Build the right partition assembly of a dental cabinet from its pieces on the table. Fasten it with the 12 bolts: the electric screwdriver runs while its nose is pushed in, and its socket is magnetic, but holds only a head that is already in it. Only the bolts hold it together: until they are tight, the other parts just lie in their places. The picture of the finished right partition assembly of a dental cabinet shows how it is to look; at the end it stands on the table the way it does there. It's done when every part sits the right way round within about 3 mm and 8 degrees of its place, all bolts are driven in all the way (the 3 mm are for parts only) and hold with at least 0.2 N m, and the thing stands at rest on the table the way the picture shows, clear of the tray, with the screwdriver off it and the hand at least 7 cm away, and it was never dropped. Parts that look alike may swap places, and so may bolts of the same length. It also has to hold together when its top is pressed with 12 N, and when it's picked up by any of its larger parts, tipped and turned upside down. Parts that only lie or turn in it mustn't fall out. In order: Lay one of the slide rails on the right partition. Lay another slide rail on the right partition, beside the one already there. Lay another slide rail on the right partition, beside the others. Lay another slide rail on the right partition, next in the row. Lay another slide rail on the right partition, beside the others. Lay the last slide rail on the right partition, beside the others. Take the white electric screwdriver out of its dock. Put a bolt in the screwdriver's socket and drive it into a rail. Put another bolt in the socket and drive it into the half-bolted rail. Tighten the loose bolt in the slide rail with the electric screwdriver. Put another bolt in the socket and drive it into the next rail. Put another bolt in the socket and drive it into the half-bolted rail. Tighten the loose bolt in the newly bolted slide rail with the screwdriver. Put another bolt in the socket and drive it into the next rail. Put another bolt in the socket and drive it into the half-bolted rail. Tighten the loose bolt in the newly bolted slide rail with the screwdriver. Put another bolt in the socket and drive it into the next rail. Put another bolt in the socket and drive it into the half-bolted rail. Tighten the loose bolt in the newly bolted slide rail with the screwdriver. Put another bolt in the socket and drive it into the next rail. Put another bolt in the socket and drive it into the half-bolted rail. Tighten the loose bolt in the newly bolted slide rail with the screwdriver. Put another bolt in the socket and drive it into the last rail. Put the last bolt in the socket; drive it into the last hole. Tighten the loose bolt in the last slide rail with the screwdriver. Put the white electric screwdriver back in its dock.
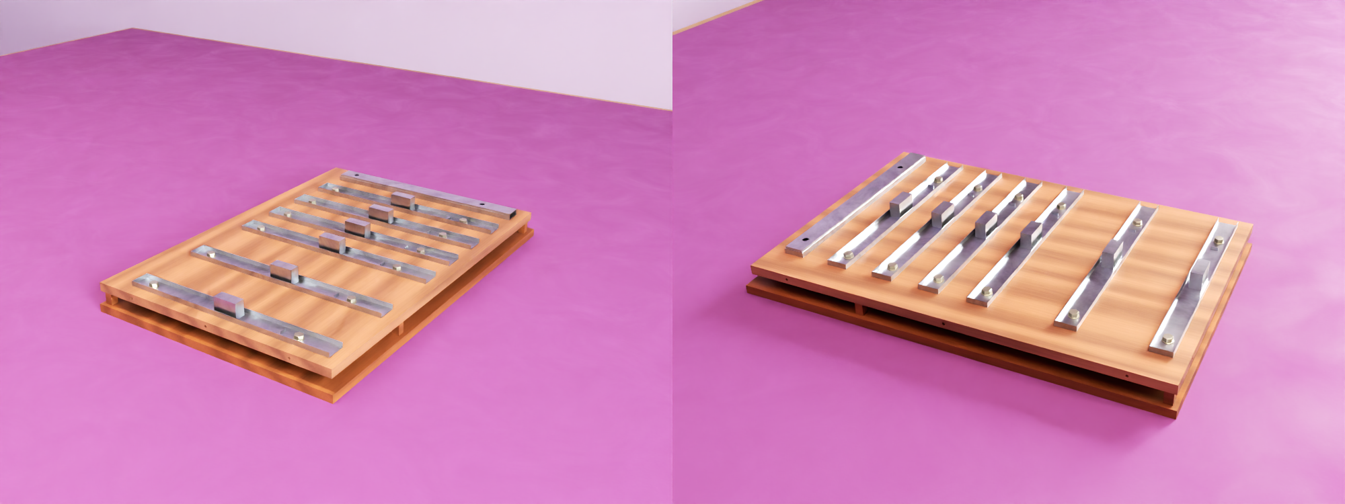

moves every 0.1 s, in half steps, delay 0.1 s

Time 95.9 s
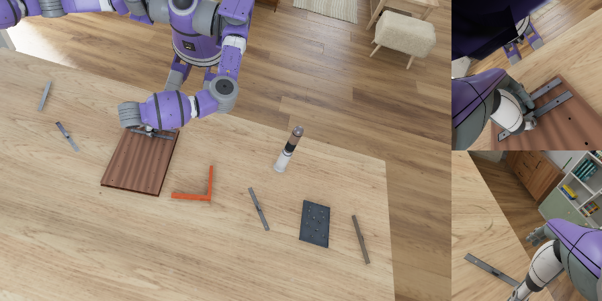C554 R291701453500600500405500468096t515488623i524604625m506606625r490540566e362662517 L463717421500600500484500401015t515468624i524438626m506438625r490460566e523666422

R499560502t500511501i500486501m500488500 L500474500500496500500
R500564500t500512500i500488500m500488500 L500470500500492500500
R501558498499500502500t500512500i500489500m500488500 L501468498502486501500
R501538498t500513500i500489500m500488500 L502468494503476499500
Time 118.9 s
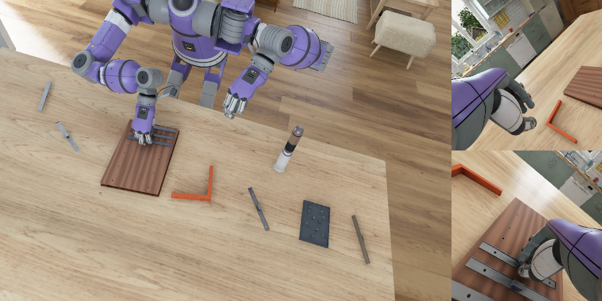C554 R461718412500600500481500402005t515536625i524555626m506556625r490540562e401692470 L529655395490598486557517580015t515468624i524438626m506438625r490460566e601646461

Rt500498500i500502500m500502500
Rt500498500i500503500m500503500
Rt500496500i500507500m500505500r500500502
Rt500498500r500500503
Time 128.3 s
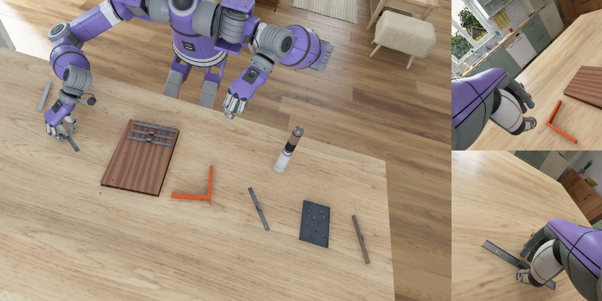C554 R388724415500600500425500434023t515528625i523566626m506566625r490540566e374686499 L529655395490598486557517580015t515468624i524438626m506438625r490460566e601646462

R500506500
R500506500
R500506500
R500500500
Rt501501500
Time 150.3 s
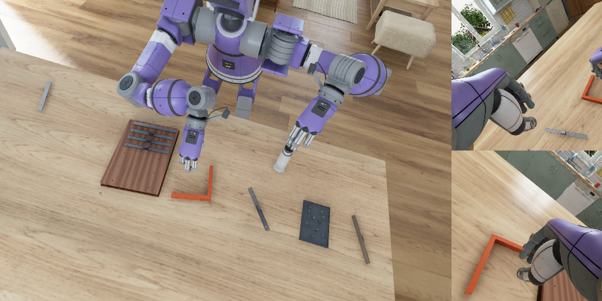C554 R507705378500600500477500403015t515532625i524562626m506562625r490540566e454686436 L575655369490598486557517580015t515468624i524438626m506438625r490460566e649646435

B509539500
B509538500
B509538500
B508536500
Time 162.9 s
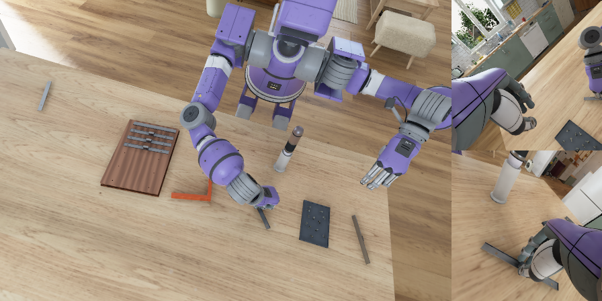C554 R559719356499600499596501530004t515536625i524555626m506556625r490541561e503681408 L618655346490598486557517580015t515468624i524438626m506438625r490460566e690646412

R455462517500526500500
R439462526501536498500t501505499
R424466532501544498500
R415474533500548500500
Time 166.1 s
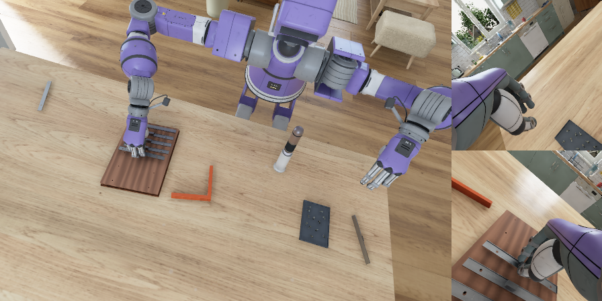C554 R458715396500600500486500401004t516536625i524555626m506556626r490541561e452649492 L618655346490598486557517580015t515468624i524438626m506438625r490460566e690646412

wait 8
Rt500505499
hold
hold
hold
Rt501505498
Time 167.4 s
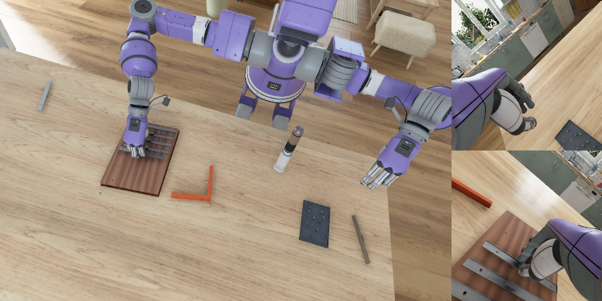C554 R458715396500600500486500401004t515536625i524555626m506556626r490541561e452649492 L618655346490598486557517580015t515468624i524438626m506438625r490460566e690646412

hold
hold
hold
hold
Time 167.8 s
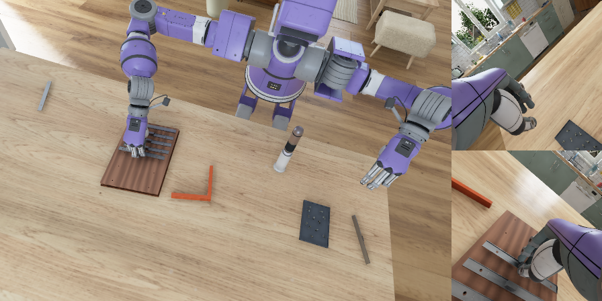C554 R458715396500600500486500401004t515536624i524555626m506556626r490541561e452649492 L618655346490598486557517580015t515468624i524438626m506438625r490460566e690646412

hold
R503504499
R504508499
R504510499500498500500
R505508497
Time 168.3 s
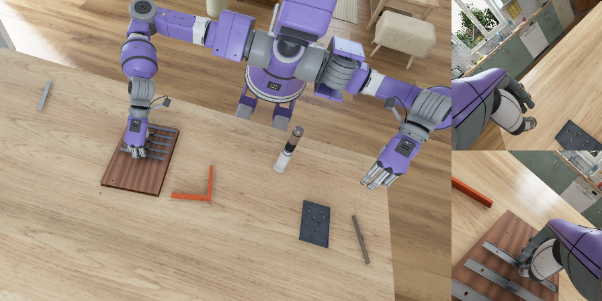C554 R459716396500600500486500401004t515536624i524555626m506556626r490541561e452650492 L618655346490598486557517580015t515468624i524438626m506438625r490460566e690646412

R505508497500498500500
R503508499
R500506500500498500500
R500504500
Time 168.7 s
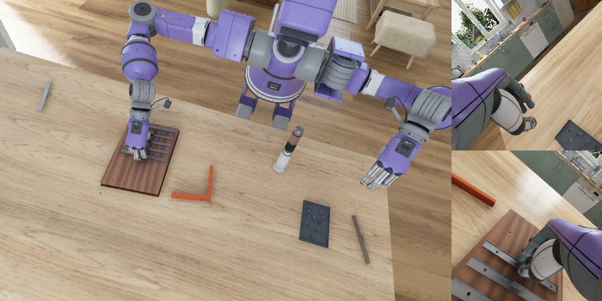C554 R459718395500600500488500401004t515536624i524555626m506556626r490541561e452651492 L618655346490598486557517580015t515468624i524438626m506438625r490460566e690646412

hold
R500504500
R500504500
R500504500
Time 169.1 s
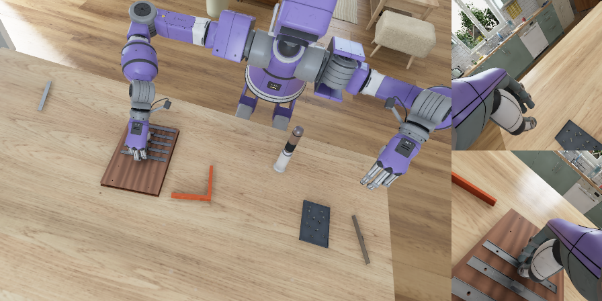C554 R460718395500600500488500401004t515536624i524554626m506556626r490541561e452651491 L618655346490598486557517580015t515468624i524438626m506438625r490460566e690646412

R500500500
hold
hold
Rt500504499
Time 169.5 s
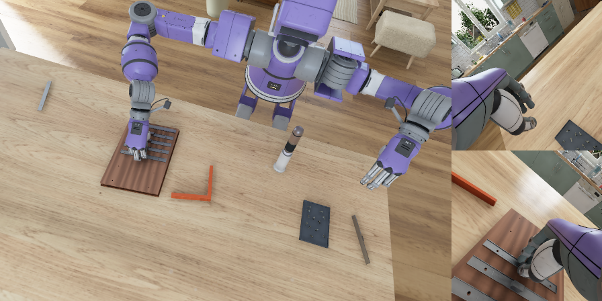C554 R460718395500600500488500401003t515536624i524553626m506556626r490541561e452651491 L618655346490598486557517580015t515468624i524438626m506438625r490460566e690646412

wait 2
Ri500499500
Rt500502500m500499500
Rt500499500i500501500m500501500
R500500500t500499500
Rt500498500i500503500m500502500
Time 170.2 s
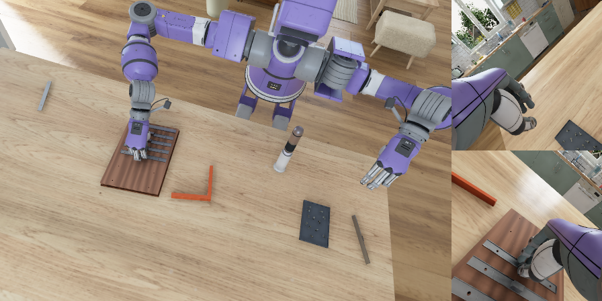C554 R460718395500600500488500401005t515535625i524554626m506557626r490541561e452651491 L618655346490598486557517580015t515468624i524438626m506438625r490460566e690646412

Rt500498500i500503500m500503500
Rt500495500i500506500m500505500
Rt500497500i500507500r500499502
Rt500499500i500505500r500499503
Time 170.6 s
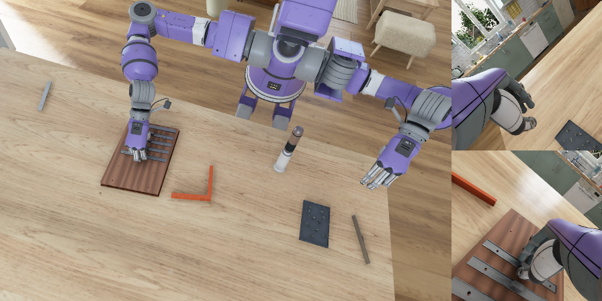C554 R460718395500600500488500401014t515531625i524559626m506561626r490541562e452651491 L618655346490598486557517580015t515468624i524438626m506438625r490460566e690646412

Rr500499504
hold
hold
hold
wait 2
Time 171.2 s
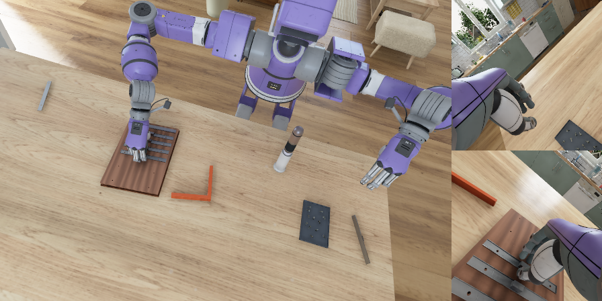C554 R460718395500600500488500401015t515532625i524562626m506562626r490540566e452651491 L618655346490598486557517580015t515468624i524438626m506438625r490460566e690646412

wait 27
R500498500 L500502500
R500496500 L503508497500504500500
R500492500 L508520494501508498500t500504500i500496500m500496500
R500484500 L516538489503516499500
R501472496 L524556485505524497500m500497500
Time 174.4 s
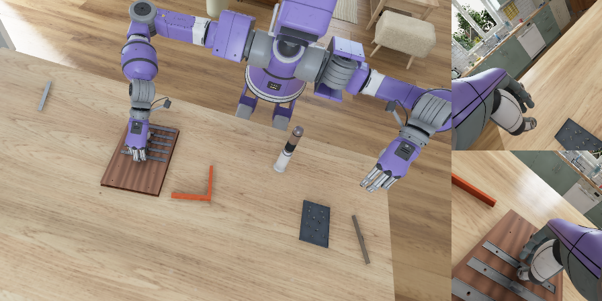C554 R459716395500600500488500401015t515532625i524562626m506562626r490540566e452651492 L621661344490599488564516575021t515471624i524435625m506435625r490460566e691647414

R508462490500496500500 L534572480506530496500
R517456480500492500500 L537582476504534495500
R530450468500490500500 L540586473504536495500
R540448456502486501500 L542584476504536495500
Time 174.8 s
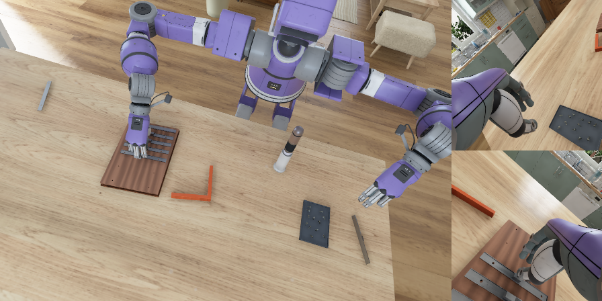C554 R464706390500600500494500400015t515532625i524562626m506562626r490540566e451654489 L629678339491599494581511557022t515472624i524435626m506435625r490460566e692650415

R545444445502484501500 L542586476504538495500
R547444446501484498500 L542588476503538492500
R543452453500484500500 L542588476503536492500
R532464466500488500500 L541584478503536492500
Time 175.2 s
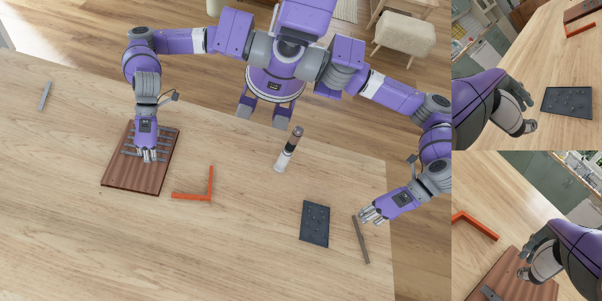C554 R474695380500600500506500400015t515532625i524562626m506562626r490540566e452667474 L638697335494600499594506533022t515472624i524435626m506435625r490460566e689653410

R520476479500492500500 L542584476501536492500e472514457
R512488489 L540580475501536492500
R504496495 L532570479500530494500
L521556486500522494500
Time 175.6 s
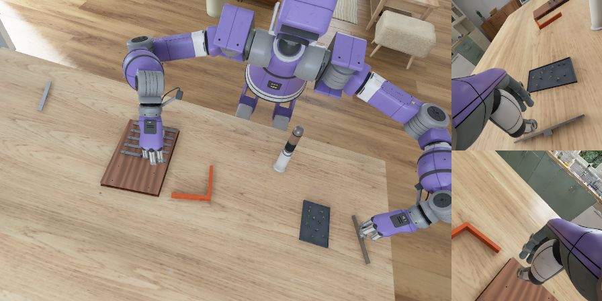C554 R476692377500600500508500400015t515532625i524562626m506562626r490540566e453669469 L645712330498600500599502512022t515472624i524435626m506435625r490460566e682658401

L513534492499514496500
L508516496499508497500
L503506499
hold
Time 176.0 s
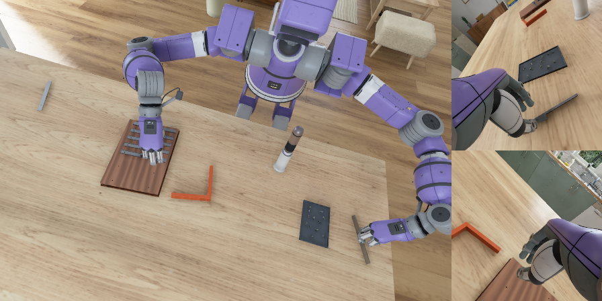C554 R476692377500600500508500400015t515532625i524562626m506562626r490540566e453669469 L647717329499600500600501504022t515472624i524435626m506435625r490460566e680660398

hold
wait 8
L499502497
L496508494
L495514490500502500500
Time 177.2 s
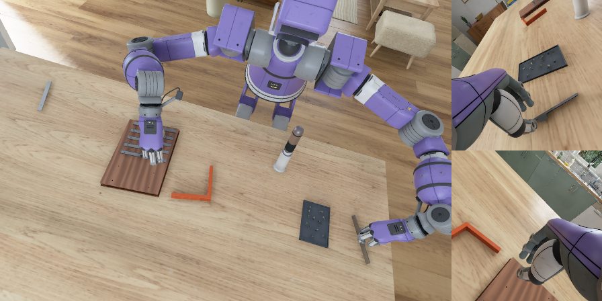C554 R476692377500600500508500400015t515532625i524562626m506562626r490540566e453669469 L647717329500600500600500505022t515472624i524435626m506435625r490460566e679660398

L494516487500504500500
L494516492
L497518497
L500518500
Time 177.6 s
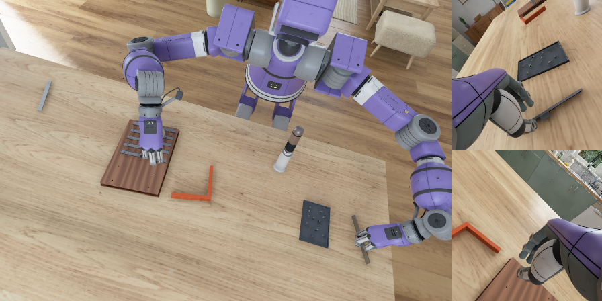C554 R476692377500600500508500400015t515532625i524562626m506562626r490540566e453669469 L646721327500600500600500503022t515472624i524435626m506435625r490460566e677662395

L497514501
L494508500
L492504499
L490502499
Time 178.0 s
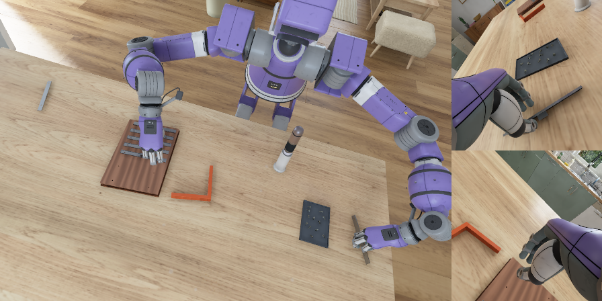C554 R476692377500600500508500400015t515532625i524562626m506562626r490540566e453669469 L645723327500600500600500503022t515472624i524435626m506435625r490460566e676663395

L489500501
L487500500
L487500500
L485500499
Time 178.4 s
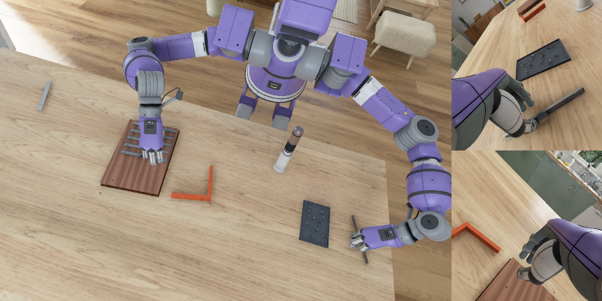C554 R476692377500600500508500400015t515532625i524562626m506562626r490540566e453669469 L642723327500600500600500503022t515472624i524435626m506435625r490460566e676663395

L487500500
L489498501
L492492499
L498484499e503488499
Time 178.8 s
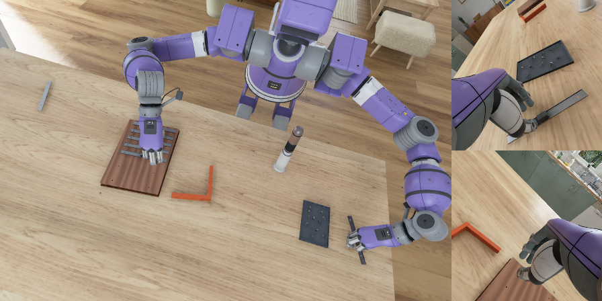C554 R476692377500600500508500400015t515532625i524562626m506562626r490540566e453669469 L640722327500600500600500503022t515472624i524435626m506435625r490460566e676663395

L504478499
L511476499
L511478499
L509484499
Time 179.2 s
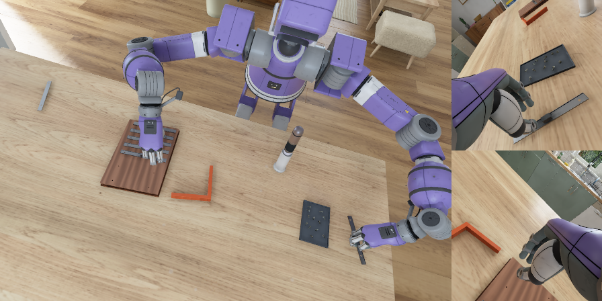C554 R476692377500600500508500400015t515532625i524562626m506562626r490540566e453669469 L641718327500600500600500503022t515472624i524435626m506435625r490460566e677660395

hold
hold
hold
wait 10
L501504503
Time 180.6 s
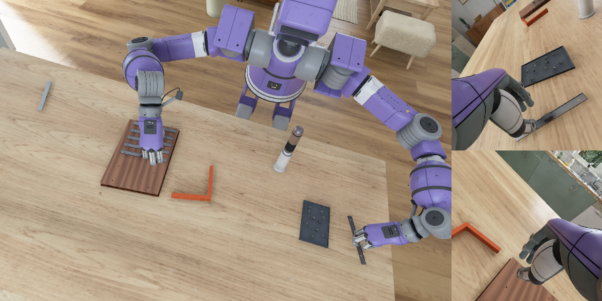C554 R476692377500600500508500400015t515532625i524562626m506562626r490540566e453669469 L642717327500600500600500503022t515472624i524435626m506435625r490460566e677660395

L502508507
L502508507
L502508507
L502508507
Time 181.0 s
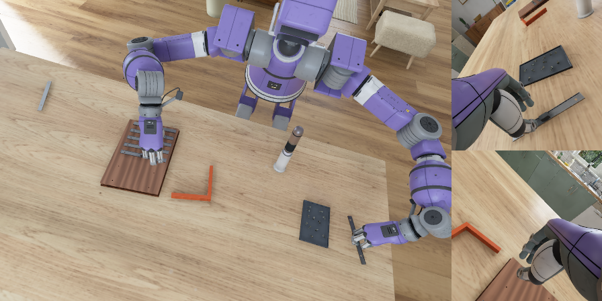C554 R476692377500600500508500400015t515532625i524562626m506562626r490540566e453669469 L642718328500600500600500503022t515472624i524435626m506435625r490460566e678660396

L504508508
L504508508
L502508507
L502508507
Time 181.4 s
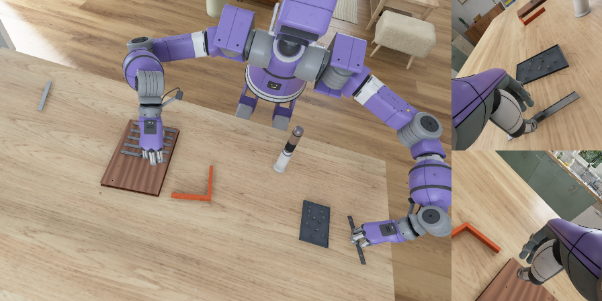C554 R476692377500600500508500400015t515532625i524562626m506562626r490540566e453669469 L643720330500600500600500503022t515472624i524435626m506435625r490460566e679661397

L502508507500498500500
L503510505
L503510505
L503508505
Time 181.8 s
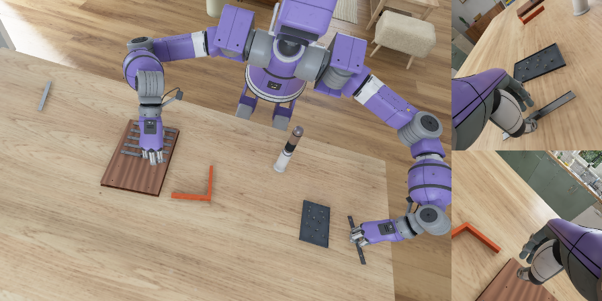C554 R476692377500600500508500400015t515532625i524562626m506562626r490540566e452669469 L643722331500600500600500504022t515472624i524435626m506435625r490460566e680661398

L502508507
L501506504
L500506500
L500506500
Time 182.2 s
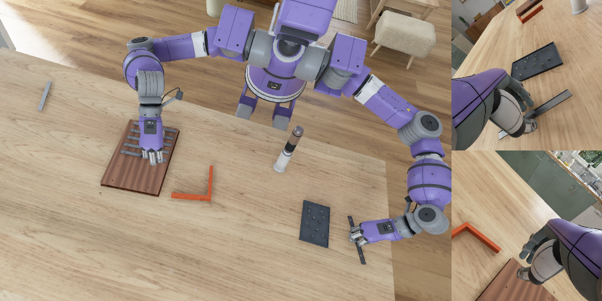C554 R476692377500600500508500400015t515532625i524562626m506562626r490540566e453669469 L644724332500600500600500504022t515472624i524435626m506435625r490460566e680661399

L500506500
L500506500
L500506500
L500500500
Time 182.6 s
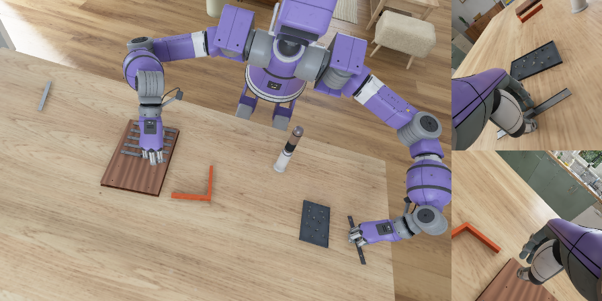C554 R476692377500600500508500400015t515532625i524562626m506562626r490540566e453669469 L643724331500600500600500504022t515472624i524435625m506435625r490460566e680662399

Li499500500
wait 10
L499500502
Lt500499500i500502500m500502500
Lt500496500i500505500m500505500
L500498500
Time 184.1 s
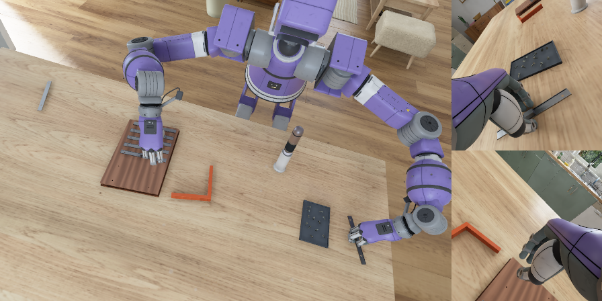C554 R476692377500600500508500400015t515532625i524562626m506562626r490540566e453669469 L643724332500600500600500504017t515470624i523438626m506438625r490460566e680662399

Lt500496500i500505500m500505500
Lt500496500i500505500m500505500
Li500505500m500505500
Lt499496500i500506500m500503500
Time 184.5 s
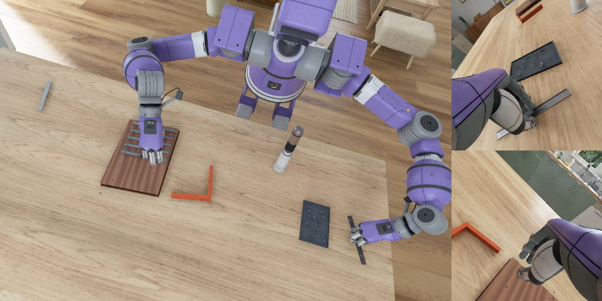C554 R476692377500600500508500400015t515532625i524562626m506562626r490540566e452669469 L643724332500600500600500504007t516466624i523443626m506443626r490460566e680662399

Lt499496500i500506500m500499500
Lt500496500i500501499
Lt500497499i500503499m500503499
Lr500500498
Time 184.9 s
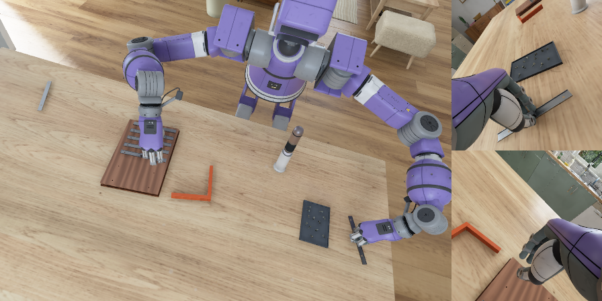C554 R476692377500600500508500400015t515532625i524562626m506562626r490540566e453669469 L643724332500600500600500504006t515464625i524444626m506442625r490460566e680662399

Lt500497499i499504499m500505499r500500497
Lm500503499
L500498500t501496499r500499498
L500492500
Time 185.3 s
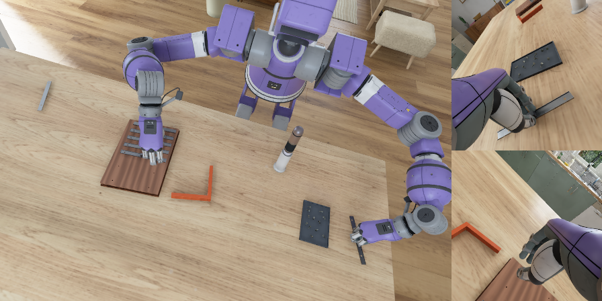C554 R476692377500600500508500400015t515532625i524562626m506562626r490540566e452669469 L643724332500600500600500504005t515465625i523446626m507445625r490460563e680662399

L500482500r500499499
L500468500
L498454499
L500442500
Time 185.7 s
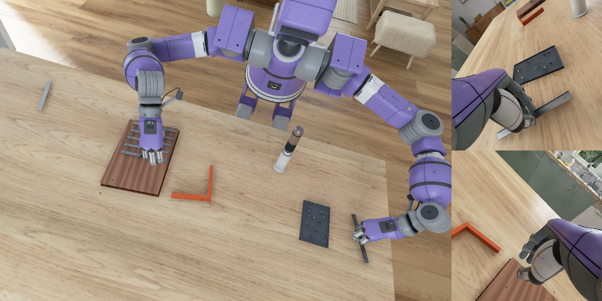C554 R476692377500600500508500400015t515532625i524562626m506562626r490540566e453669469 L643718332500600500600500504005t515465624i523446626m507445625r490459562e681660400

L502438501
L503442499
L501460498
L499476497
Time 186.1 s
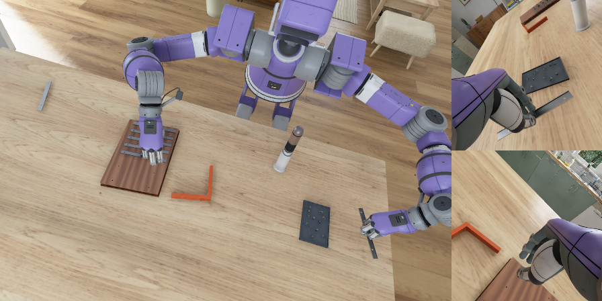C554 R476692377500600500508500400015t515532625i524562626m506562626r490540566e453669469 L644706332500600500600500504005t515465624i523446626m507445625r490459562e682657400

L498490499
hold
hold
hold
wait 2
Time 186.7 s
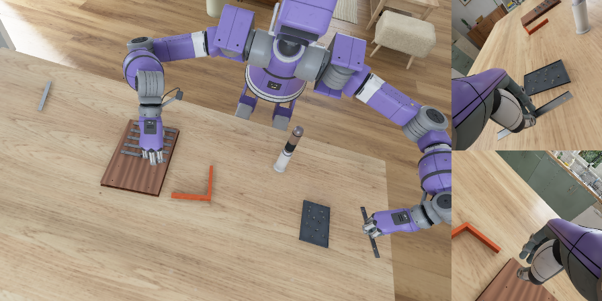C554 R476692377500600500508500400015t515532625i524562626m506562626r490540566e453669469 L643705332500600500600500504005t515465624i523446626m507445625r490459562e682657400

B499497500
B499492500
B498486501
B497482501
B496478501
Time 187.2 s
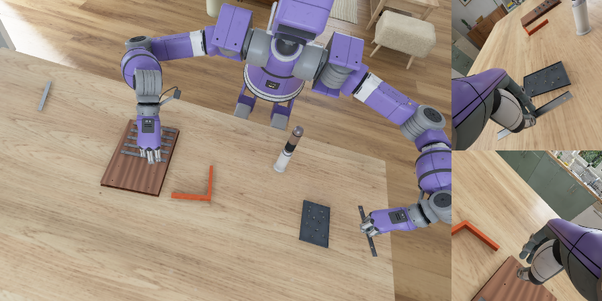C554 R472692379500600500508500400015t515532625i524562626m506562626r490540566e448669471 L640705333500600500600500504005t515465624i523446626m507445625r490459562e677657403

B496474500
B495471501
B495468501
B494465501
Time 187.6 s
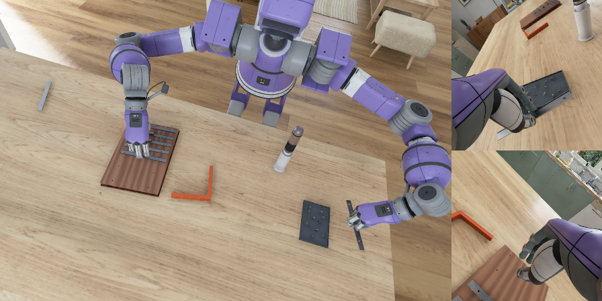C554 R462692384500600500508500400015t515532625i524562626m506562626r490540566e437669476 L630705339500600500600500504005t515465624i523446626m507445625r490459562e666657408

B494465501
B494464502
B494463502
B494462501
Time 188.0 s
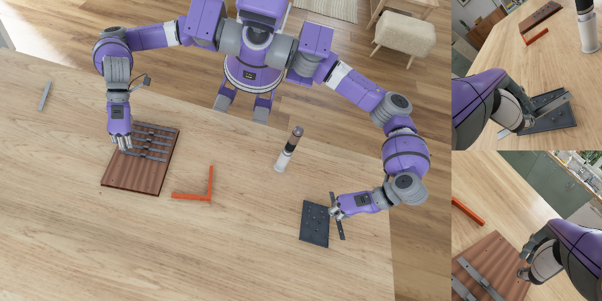C554 R448692390500600500509500400015t515532625i524562626m506562626r490540566e422669482 L616705346500600500600500505005t515465624i523446626m507445625r490459562e652657415

B494463501
B494465501
B495467501
B495469501
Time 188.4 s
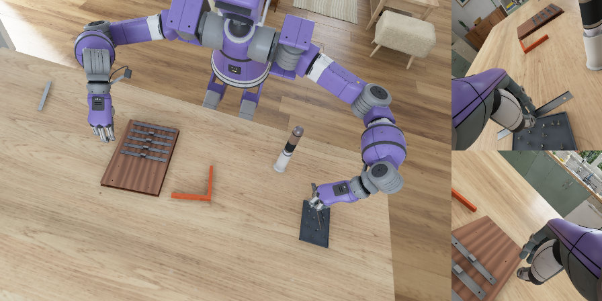C554 R432692397500600500509500400015t515532625i524562626m506562626r490540566e408669488 L600705353500600500600500505005t515465624i523446626m507445625r490459562e638657422

B496472501
B496475501
B497480501
B497484501
